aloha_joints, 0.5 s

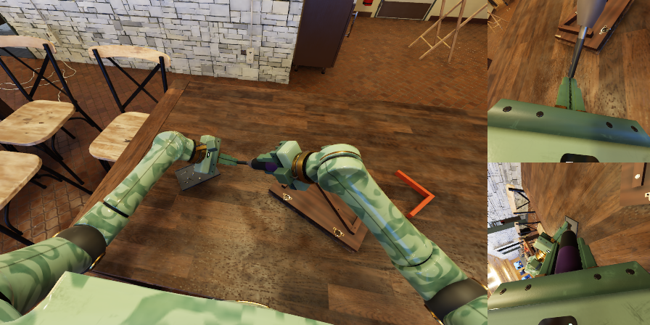R joints 31 21 -44 116 58 -79 -71, 460 7 963, 44 63 -64, -30 -57 -77, 33. L joints 25 22 -22 88 87 -73 106, 526 114 867, 34 -72 -61, -84 5 -53, 2. Torso joints 367. Base. Camera 130 12 1395, 60 10 -79, 16 -99 0
[0.438, 0.385, -0.387, 1.533, 1.514, -1.268, 1.845, 0.01, 0.549, 0.375, -0.768, 2.033, 1.016, -1.371, -1.245, 0.30, 0.367, 0.000, 0.000, 0.000]

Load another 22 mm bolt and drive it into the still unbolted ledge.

[0.438, 0.390, -0.386, 1.536, 1.518, -1.270, 1.847, 0.18, 0.547, 0.381, -0.765, 2.043, 1.017, -1.374, -1.241, 0.20, 0.367, 0.000, 0.000, 0.000]
